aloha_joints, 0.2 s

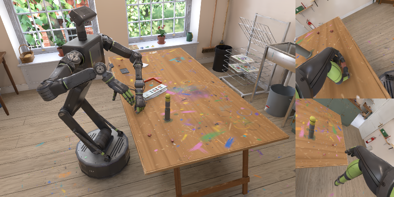R joints 52 82 -37 118 -107 75 -146, 444 -377 320, 0 0 -100, 100 0 0, 96, tips 15 -12 123, 21 106 124, 4 106 125, -13 107 122, -28 104 102. L joints 59 19 -99 83 66 -30 17, 406 -76 0, -22 -15 -97, -54 84 0, 7, tips 18 -31 106, 18 -62 108, 6 -44 64, -10 -41 57, -21 -40 52. Torso joints 457. Base. Camera 853 -1303 980, -23 81 -55, 97 25 -3
[1.032, 0.328, -1.722, 1.454, 1.159, -0.525, 0.292, 0.08, 0.018, -0.031, 0.106, 0.018, -0.062, 0.108, 0.006, -0.044, 0.064, -0.010, -0.041, 0.057, -0.021, -0.040, 0.052, 0.914, 1.434, -0.643, 2.063, -1.872, 1.312, -2.548, 1.00, 0.015, -0.012, 0.123, 0.021, 0.106, 0.124, 0.004, 0.106, 0.125, -0.013, 0.107, 0.122, -0.028, 0.104, 0.102, 0.457, 0.000, 0.000, 0.000]

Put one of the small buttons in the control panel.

[1.016, 0.317, -1.715, 1.557, 0.759, -0.656, 0.553, 0.00, 0.018, -0.037, 0.103, 0.019, -0.053, 0.104, 0.006, -0.045, 0.062, -0.011, -0.042, 0.057, -0.021, -0.041, 0.052, 0.915, 1.434, -0.643, 2.063, -1.871, 1.313, -2.548, 1.00, 0.015, -0.012, 0.123, 0.021, 0.106, 0.124, 0.004, 0.106, 0.125, -0.013, 0.107, 0.122, -0.028, 0.104, 0.102, 0.457, 0.000, 0.000, -0.001]
